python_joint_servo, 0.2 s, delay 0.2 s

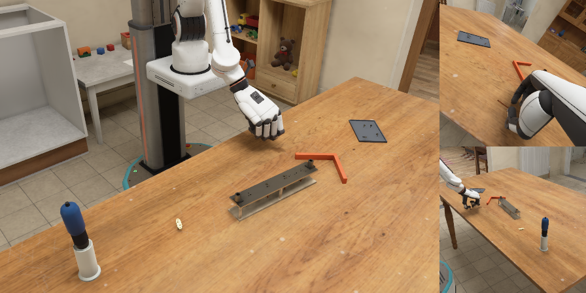R joints 24 19 130 -85 -27 78, 553 -91 15, -2 13 -99, 99 10 0, 0, tips 24 51 154, 26 83 157, 9 62 105, -14 57 94, -30 55 84. Torso joints 448. Base. Camera 1260 -989 717, -60 58 -55, 69 72 1
arm.servo_j([0.414, 0.327, 2.264, -1.489, -0.471, 1.367])
arm.gripper.move(0.000)
arm.move_thumb(0.024, 0.051, 0.154)
arm.move_index(0.026, 0.083, 0.157)
arm.move_middle(0.009, 0.062, 0.105)
arm.move_ring(-0.014, 0.057, 0.094)
arm.move_little(-0.030, 0.055, 0.084)
torso.move(0.448)
base.move(0.000, 0.000, 0.000)

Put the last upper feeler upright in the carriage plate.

arm.servo_j([0.388, 0.351, 2.276, -1.400, -0.477, 1.276])
arm.gripper.move(0.001)
arm.move_thumb(0.024, 0.050, 0.154)
arm.move_middle(0.009, 0.061, 0.105)
arm.move_ring(-0.014, 0.058, 0.094)
arm.move_little(-0.030, 0.056, 0.084)
